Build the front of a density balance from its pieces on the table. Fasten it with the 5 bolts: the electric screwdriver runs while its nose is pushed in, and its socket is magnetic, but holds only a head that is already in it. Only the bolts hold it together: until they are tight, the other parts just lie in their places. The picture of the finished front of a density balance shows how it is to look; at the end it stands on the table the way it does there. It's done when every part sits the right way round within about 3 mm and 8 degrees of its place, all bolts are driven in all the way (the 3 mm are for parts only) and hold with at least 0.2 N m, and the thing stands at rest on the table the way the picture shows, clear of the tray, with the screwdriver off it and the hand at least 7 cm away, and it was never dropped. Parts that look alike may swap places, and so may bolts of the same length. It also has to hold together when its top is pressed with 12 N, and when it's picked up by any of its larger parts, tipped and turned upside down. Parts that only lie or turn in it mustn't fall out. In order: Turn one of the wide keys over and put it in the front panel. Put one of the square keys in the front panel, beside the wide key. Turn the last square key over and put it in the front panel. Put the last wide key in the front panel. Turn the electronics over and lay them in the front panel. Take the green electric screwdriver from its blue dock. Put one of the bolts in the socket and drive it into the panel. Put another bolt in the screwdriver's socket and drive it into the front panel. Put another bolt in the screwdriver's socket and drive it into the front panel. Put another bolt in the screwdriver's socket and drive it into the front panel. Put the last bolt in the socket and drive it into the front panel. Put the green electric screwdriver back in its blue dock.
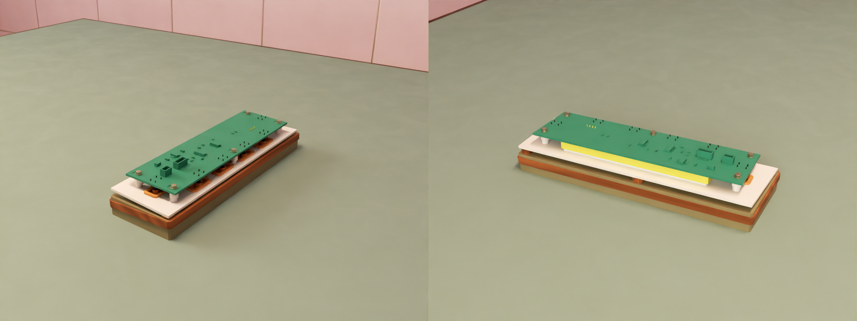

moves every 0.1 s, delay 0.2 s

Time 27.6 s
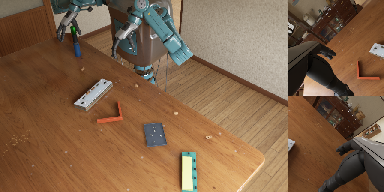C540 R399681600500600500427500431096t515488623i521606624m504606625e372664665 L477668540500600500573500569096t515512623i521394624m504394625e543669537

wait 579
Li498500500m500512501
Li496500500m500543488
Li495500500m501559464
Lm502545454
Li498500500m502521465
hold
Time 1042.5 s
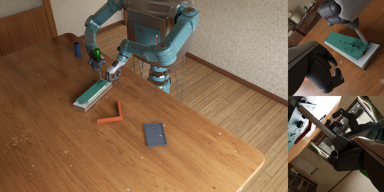C540 R428717576470500405595494470000t535564603i520538567m505538567e412710700 L456741577500600500574501567002t518465606i518440608m506457574e526674544

Re503503501
Re503503501
hold
R500501501
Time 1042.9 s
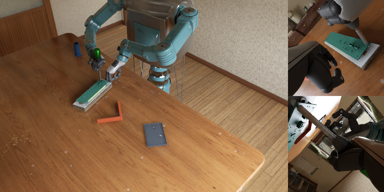C540 R428717576470500405595494470000t535564603i520538567m505538567e412711700 L456741577500600500574501567002t518465606i518440608m506457574e526675544

R499501500500500499500
R497502499500500498500
R495503499501500495500m501508492
R492503499501500493500
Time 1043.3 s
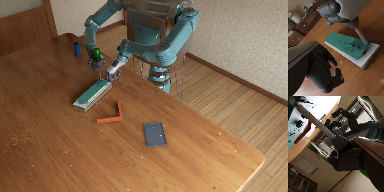C540 R428717576470500405595494470000t535564603i520538567m505538567e411710700 L456741577500600500574501567002t518465606i518440608m506457574e526675544

R491503498502500491500
R491503498502500491500
R491503498502500491500
R491503498502501491500
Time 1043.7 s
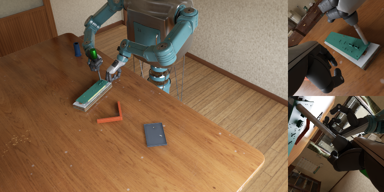C540 R425718575470506405594484470000t535564603i520538567m506538567e411710699 L456741577500600500574500567002t518465606i518440608m506457574e526675544

R491502498502500491500
R492502498502500492500
R493501499502500493500
R495501499502500494500
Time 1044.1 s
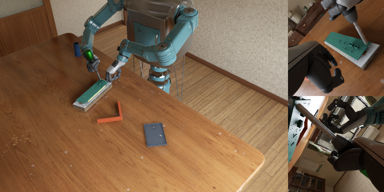C540 R421720574471512405591473469000t535564603i520538567m506538567e411711698 L456741577500600500574500567002t518465606i518440608m506457574e526675544

R496501499502500496500
R498501500
R500501500501500499500
hold
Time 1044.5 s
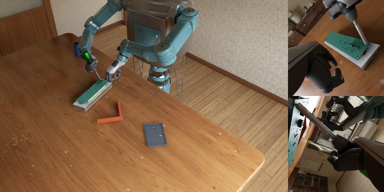C540 R419721574472516405589468468000t535564603i520538567m506538567e411711698 L456741577500600500574500567002t518465606i518440608m506457574e526675544

Rm500508491
hold
hold
Re497497500
Rm500508492
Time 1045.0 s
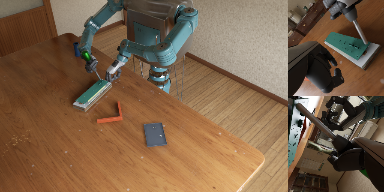C540 R419721574472516405589467468000t535564603i520538567m506537567e411711697 L456741577500600500574500567002t518465606i518440608m506457574e526675544

R500501501
hold
hold
R501499501i502509490
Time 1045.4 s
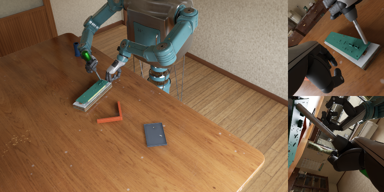C540 R419721574472516405589467468000t535564603i520538567m505537567e410710697 L456741577500600500574500567002t518465606i518440608m506457574e526675544

R501498501
R500497500
R500495500
R500492500
R500490500
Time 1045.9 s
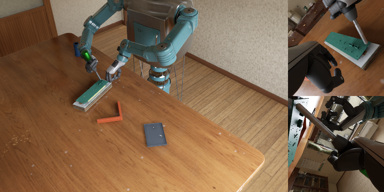C540 R419720574472516405589467468000t535564603i520538567m505538567e410710698 L456741577500600500574500567002t518465606i518440608m506457574e526675544

R500488500
R500489500i501509490
R499494501
hold
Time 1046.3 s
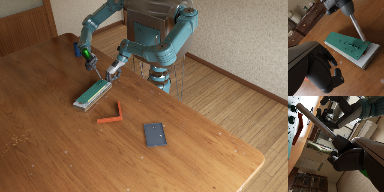C540 R419716574472516405589467468000t535564603i520538567m506537567e409708698 L456741577500600500574500567002t518465606i518440608m506457574e526675544

R500499500
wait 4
Rm499508492
hold
hold
hold
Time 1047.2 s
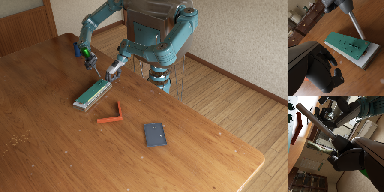C540 R419715574472516405589467468000t535564603i520538567m505538567e408707698 L456741577500600500574500567002t518465606i518440608m506457574e526675544

hold
Rm501508492
hold
Ri501509489
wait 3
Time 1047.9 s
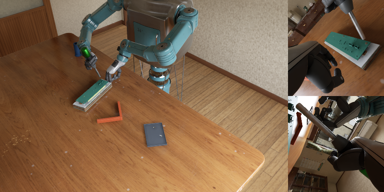C540 R419715574472516405589467468000t535564603i520538567m506538567e408707698 L456741577500600500574500567002t518465606i518440608m506457574e526675544

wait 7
Rm500507491
hold
hold
hold
Rm500508492
hold
Ri501510490
hold
hold
hold
hold
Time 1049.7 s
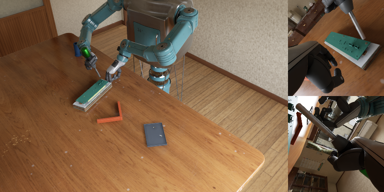C540 R419715574472516405589467468000t535564603i520538567m505537567e408707698 L456741577500600500574500567002t518465606i518440608m506457574e526675544

hold
hold
hold
hold
hold
hold
hold
Ri502509490
hold
hold
hold
hold
hold
hold
hold
hold
hold
hold
Ri501509490
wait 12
Rm501508492
hold
hold
hold
Rm500508492
hold
hold
hold
hold
hold
hold
hold
hold
Rm499508492
hold
hold
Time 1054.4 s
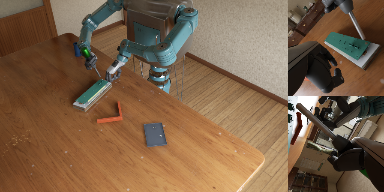C540 R419715574472516405589467468000t535564603i520538567m506538567e408707698 L456741577500600500574500567002t518465606i518440608m506457574e526675544

hold
hold
hold
Rm501508492
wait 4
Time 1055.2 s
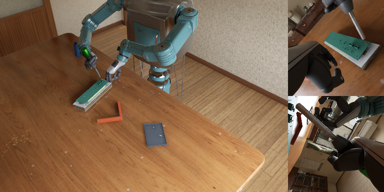C540 R419715574472516405589467468000t535564603i520538567m506538567e408707698 L456741577500600500574500567002t518465606i518440608m506457574e526675544

hold
hold
hold
hold
hold
hold
hold
hold
Rm500508492
hold
hold
hold
hold
hold
hold
hold
hold
Ri501509489
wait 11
Rm499507491
hold
hold
Rm500508492
hold
hold
Rm501508492
Ri501510490
hold
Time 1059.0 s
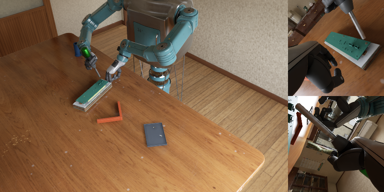C540 R419715574472516405589467468000t535564603i520538567m505537566e408707698 L456741577500600500574500567002t518465606i518440608m506457574e526675544

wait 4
Ri502509490
hold
B500502498
B500512492
R501499500 B499527482
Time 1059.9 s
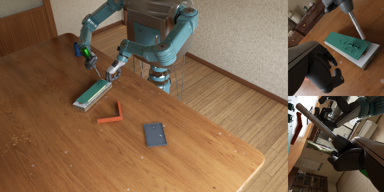C540 R419715574472516405589467468000t535564603i520538567m506538567e408707698 L456741577500600500574500567002t518465606i518440608m506457574e526675544

B499542473
B499551467
B500555464
B500553465
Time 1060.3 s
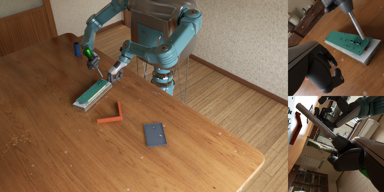C540 R423715573468516407587467464000t535564603i520538567m506537567e418707697 L460741574500600500577500564002t518465606i518440608m506457574e529675537

B500545470
B499533478
B500517488
hold
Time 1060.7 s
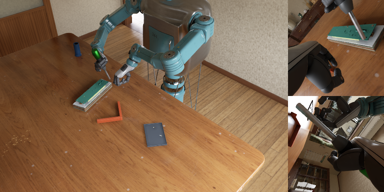C540 R433715570458516411583467455000t535564603i520538567m506538567e441707694 L470741567499600500583501555002t518465606i518440608m506457574e534675524

Ri501509490
hold
hold
hold
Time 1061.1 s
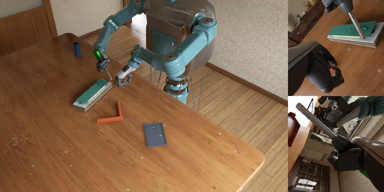C540 R434715569456516412582467453000t535564603i520538567m506538567e445707693 L471741566500600500585500553002t518465606i518440608m506457574e534675521

hold
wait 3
Rm499508492
hold
hold
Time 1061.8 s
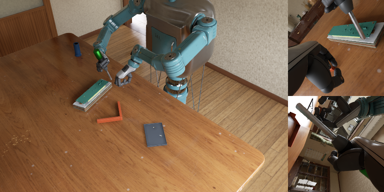C540 R434715569456516412582467453000t535564603i520538567m506538567e445707693 L471741566500600500585500553002t518465606i518440608m506457574e534675521

hold
hold
Rm501508492
hold
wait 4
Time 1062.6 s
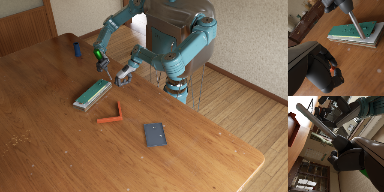C540 R434715569456516412582467453000t535564603i520538567m506538567e445707693 L471741566500600500585500553002t518465606i518440608m506457574e534675521

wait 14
R500498499500500499500 L501500498500501500500
R497492491499500496500 L507502488501508500500
R494484481498500493500 L514504475502515500500
R492477473497501490500 L520505464504521499500
R491473469496501488500i501509489 L523505458505525498500e556481470
R489470468495501488500m500507491 L524506456505528498500
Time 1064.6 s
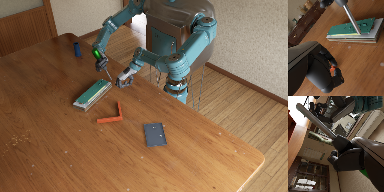C540 R433713567457516411581463454000t535564603i520538567m506538567e443707689 L473741562500600501588500547002t518465606i518440608m506457574e541673516

R489469469495500488500 L524505457505527499500
R491475475496500490500 L520503465505522500500e530474491
R493481481497501492500 L514502474504517500500
R494484484497501493500m500508492 L511502478503515499500
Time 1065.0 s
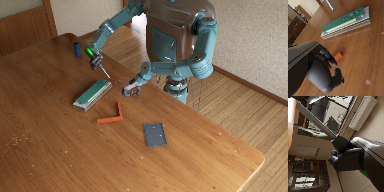C540 R428700552459517410572445457000t535564603i520538567m505537566e439706676 L485744543504600507600495506002t518465606i518440608m506457574e564665506

R495484483497500493500 L511502478502514499500e503484500
R495485483498500494500 L510501477502513500500
R495486484498500494500 L511502479502513499500
R494486485498501494500 L511502480502514499500e521528497
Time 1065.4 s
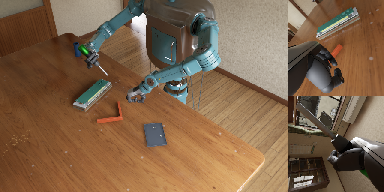C540 R426693544461517410565436459000t535564603i520538567m505537566e438706667 L490745533507599511598495483002t518465606i518440608m506457574e568655505

R494485484498501494500 L512502479503515499500
R494483481498500493500i501510490 L517504470504519499500e514530501
R494483480497500492500 L522507461504525499500
R496488487 L525509458505528499500
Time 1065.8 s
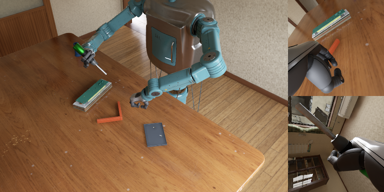C540 R423687536462517409559429461000t535564603i520538567m505537566e438705659 L496746523510599513593495464002t518465606i518440608m506457574e576665504

R499495495 L523509460505528499500
R500499500 L520509465504525499500
L516509471503520499500
L509506482501512499500
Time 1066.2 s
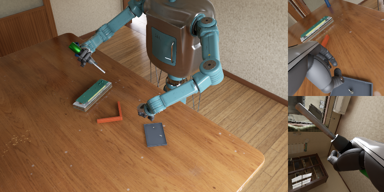C540 R422682531463517409553424464000t535564603i520538567m505537566e438703652 L506749506516598515573499432002t518465606i518440608m506457574e573675505

Ri502509490 L503502493
hold
L500500500
hold
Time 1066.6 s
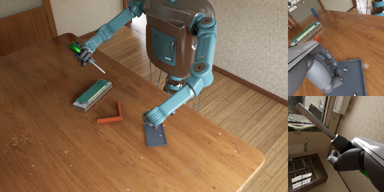C540 R422682531463517409554424464000t535564603i520538567m505537566e438703652 L511751498519597515559501419002t518465606i518440608m506457574e565679508

hold
hold
Rm500508493
hold
hold
